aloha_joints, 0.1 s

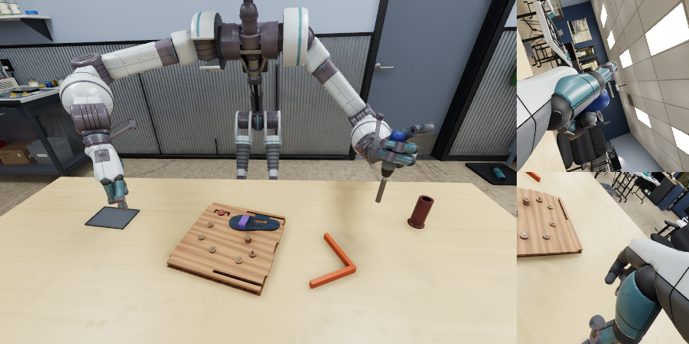R joints 91 67 -80 104 72 -44 10, 722 -332 133, 0 -1 -100, 87 50 0, 39, tips 22 17 143, 22 98 145, 9 54 93. L joints 25 44 -7 109 83 12 62, 742 353 320, 60 -71 37, -76 -65 -2, 0, tips 87 -117 98, 31 -42 88, 7 -42 72. Torso joints 470. Base. Camera 1233 127 550, -85 -9 -52, -8 100 -3
[0.428, 0.775, -0.120, 1.903, 1.452, 0.203, 1.087, 0.00, 0.087, -0.117, 0.098, 0.031, -0.042, 0.088, 0.007, -0.042, 0.072, 1.584, 1.177, -1.401, 1.818, 1.262, -0.771, 0.171, 0.32, 0.022, 0.017, 0.143, 0.022, 0.098, 0.145, 0.009, 0.054, 0.093, 0.470, 0.000, 0.000, 0.000]

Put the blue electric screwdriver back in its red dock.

[0.361, 0.740, -0.003, 1.910, 1.520, 0.198, 0.993, 0.00, 0.084, -0.118, 0.098, 0.032, -0.042, 0.081, 0.008, -0.045, 0.070, 1.584, 1.177, -1.401, 1.818, 1.261, -0.773, 0.171, 0.32, 0.022, 0.017, 0.143, 0.022, 0.098, 0.145, 0.008, 0.054, 0.093, 0.470, 0.000, 0.000, 0.000]
